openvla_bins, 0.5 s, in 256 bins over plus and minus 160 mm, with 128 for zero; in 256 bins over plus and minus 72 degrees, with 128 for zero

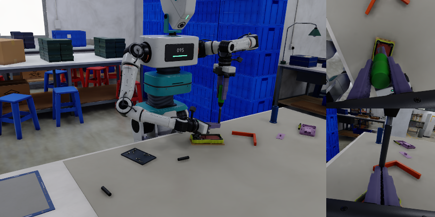R 296 92 1533, 80 3 59, 56 27 -78, 2. L 308 -64 1488, -3 95 31, 43 29 -86, 32. Base. Camera 1401, 3 -95 -31

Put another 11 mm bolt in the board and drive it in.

128 128 128 128 128 128 7 128 128 128 130 73 110 0 128 128 128
